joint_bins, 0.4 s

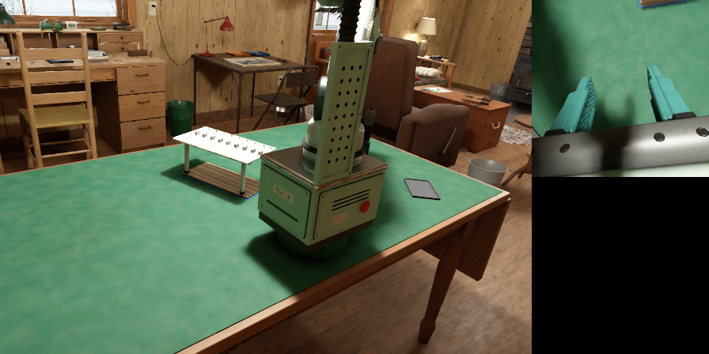R joints 52 40 -6 87 17 84 5, 286 -361 1044, -8 54 -84, 94 32 12, 60. Camera -661 738 1392, 69 -58 -42, -61 -79 8

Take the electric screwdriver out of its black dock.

131 116 116 117 104 75 106 162
